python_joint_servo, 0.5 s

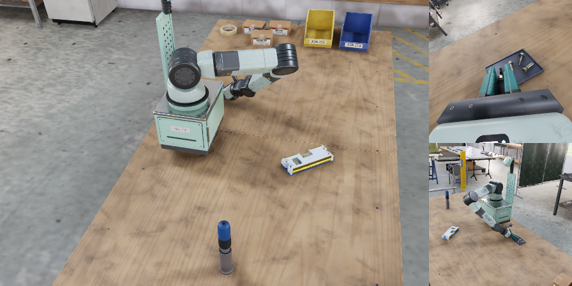R joints -19 87 41 117 33 16 27, 2 351 24, -79 37 -50, 42 91 0, 19. Camera 523 -1309 1183, -24 72 -65, 96 27 -5
arm.servo_j([-0.334, 1.517, 0.714, 2.043, 0.571, 0.284, 0.470])
arm.gripper.move(0.019)

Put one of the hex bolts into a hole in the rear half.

arm.servo_j([-0.328, 1.528, 0.716, 2.043, 0.572, 0.273, 0.464])
